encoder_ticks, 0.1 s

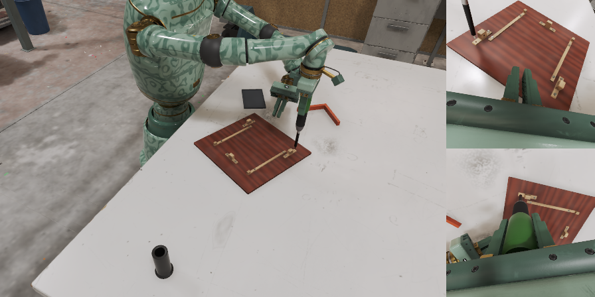R joints 112 15 -92 40 135 -118 65, 684 -205 203, 0 0 -100, -1 -100 0, 36. L joints 77 14 -75 71 123 -55 139, 574 -102 75, -2 -85 -53, -100 1 2, 7. Torso joints 217. Base. Camera 815 -1074 792, -32 66 -68, 90 44 0
3323,2224,998,2500,3586,704,2784,36,2927,2211,1198,2857,3445,1426,3631,7,217,0,0,2048

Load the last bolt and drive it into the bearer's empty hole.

3316,2228,999,2509,3578,714,2784,1,2926,2211,1199,2858,3445,1426,3631,9,218,0,0,2048
